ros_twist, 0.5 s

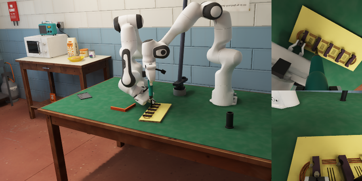R 324 -55 40, -15 88 -45, 99 17 0, 2. L 384 -35 200, 0 0 -100, 77 64 0, 34. Camera 1935 900 729, -79 -54 -30, -54 84 -7

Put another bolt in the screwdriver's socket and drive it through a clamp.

right_twist: {linear: {x: 0.000, y: 0.000, z: 0.000}, angular: {x: 0.00, y: 0.00, z: 0.00}}
right_gripper: {position: 0.000}
left_twist: {linear: {x: 0.000, y: 0.000, z: 0.000}, angular: {x: 0.00, y: 0.00, z: 0.00}}
left_gripper: {position: 0.001}
